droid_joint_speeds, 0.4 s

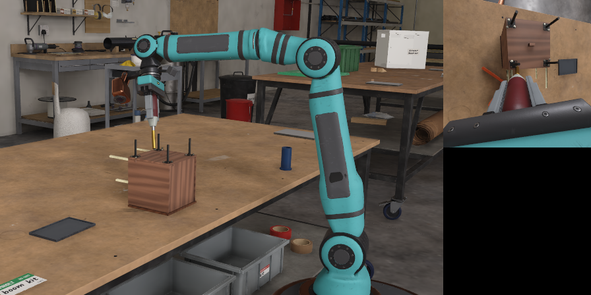R joints -14 7 88 20 98 -1, 646 222 254, -29 28 -91, -22 91 35, 34. Base. Camera -509 1653 555, 52 -83 -21, -84 -54 3

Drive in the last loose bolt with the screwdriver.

[0.00, 0.00, -0.02, 0.00, 0.02, 0.01, 1.00, 0.000, 0.000, 0.000]
